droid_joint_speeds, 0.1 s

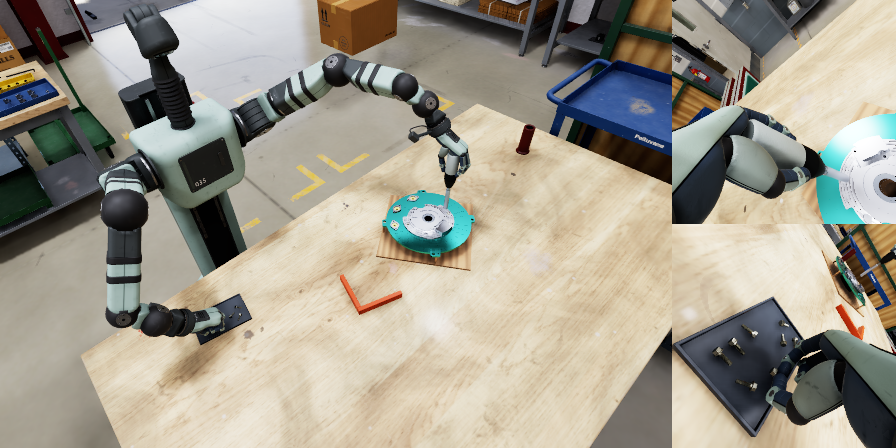R joints 118 7 -31 100 -66 -21 -83, 435 -231 13, -2 2 -100, 8 100 2, 0, tips 15 34 89, 17 45 91, 6 37 55, -9 35 50. L joints 135 47 33 59 48 -20 -51, 611 500 226, 4 -6 -100, -94 -35 -2, 27, tips 12 -19 104, 20 -58 105, 6 -60 105, -8 -36 47. Torso joints 631. Base. Camera 1116 -308 983, -55 42 -72, 66 75 -7

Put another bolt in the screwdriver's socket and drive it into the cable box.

[0.19, 0.17, 0.13, -0.14, -0.16, -0.35, 0.54, 1.00, 0.001, 0.012, -0.009, 0.004, -0.012, -0.014, 0.000, 0.000, 0.000, 0.000, 0.003, -0.014, 0.40, 0.05, 0.07, 0.57, 0.21, 0.16, 0.14, 0.86, 0.000, 0.000, 0.000, 0.000, 0.000, 0.000, 0.000, 0.000, 0.000, 0.000, 0.000, 0.000, 0.000, 0.000, 0.000, 0.00]
